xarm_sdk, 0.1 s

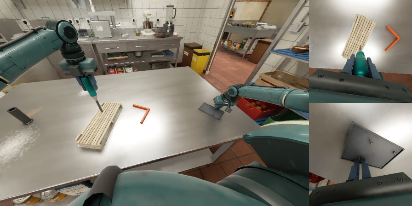R 435 -623 21, 29 -14 -95, 43 90 0, 9. L 579 103 272, 1 0 -100, -27 -96 0, 35. Base. Head -21 42. Camera 108 -30 532, 69 -26 -67, -35 -93 0
right.set_servo_cartesian([434.8, -623.1, 20.7, 179.9, 18.8, 154.6])
right.set_gripper_position(67)
left.set_servo_cartesian([579.0, 102.7, 272.1, -179.9, -0.4, -15.6])
left.set_gripper_position(267)
base.move(0.0, 0.0, 0.0)
head.move(-20.8, 42.0)

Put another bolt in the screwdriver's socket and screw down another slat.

right.set_servo_cartesian([434.7, -623.1, 17.7, 179.9, 18.9, 154.6])
right.set_gripper_position(72)
left.set_servo_cartesian([578.6, 102.9, 273.1, -179.8, -0.5, -15.6])
left.set_gripper_position(0)
base.move(0.0, 0.1, 0.0)
